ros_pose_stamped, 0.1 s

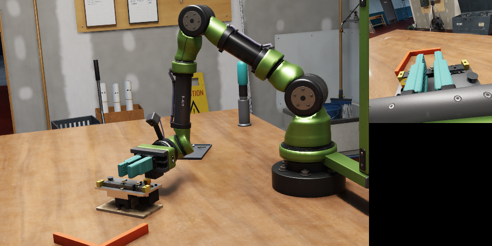R 418 -25 89, 72 69 -1, 69 -72 1, 16. Camera 561 1185 455, -22 -95 -22, -97 24 -7
pose: {position: {x: 0.4185, y: -0.0246, z: 0.0886}, orientation: {x: -0.657, y: -0.268, z: -0.654, w: 0.262}}
gripper: {position: 0.0162}

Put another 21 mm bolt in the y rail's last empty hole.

pose: {position: {x: 0.4082, y: -0.0452, z: 0.1054}, orientation: {x: -0.666, y: -0.298, z: -0.649, w: 0.214}}
